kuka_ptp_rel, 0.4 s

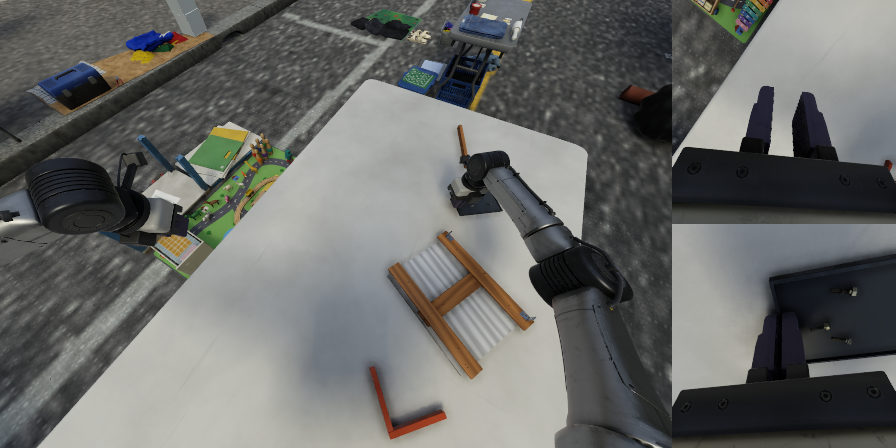R joints 61 37 -62 52 66 -84 3, 647 -408 15, 0 0 -100, 12 -99 0, 3. L joints 91 72 -85 128 82 -87 56, 433 328 244, 26 0 -97, 0 -100 0, 21. Torso joints 278. Base. Head 0 62. Camera 225 0 648, 47 0 -88, 0 -100 0

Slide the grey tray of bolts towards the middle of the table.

R: PTP_REL {A1 0.93, A2 0.29, A3 -2.68, A4 1.16, A5 1.78, A6 0.62, A7 1.61}
R: GRIP(0.1)
L: PTP_REL {A1 0.11, A2 0.18, A3 0.06, A4 -0.02, A5 0.13, A6 -0.13, A7 -0.23}
